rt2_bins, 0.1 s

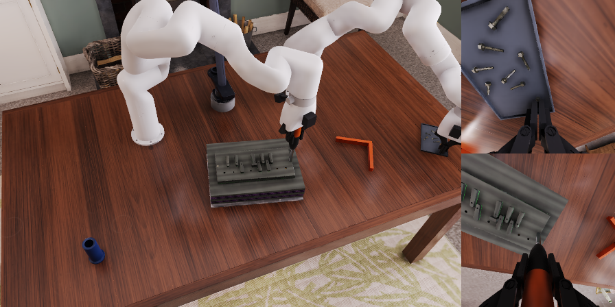R 427 88 978, 0 0 -100, -21 98 0, 29. L 528 681 790, 9 -13 -99, 79 61 -1, 2. Camera 1114 -387 1861, -60 23 -77, 35 94 1

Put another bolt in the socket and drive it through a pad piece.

0 128 128 129 128 128 128 255 128 127 131 128 127 126 255
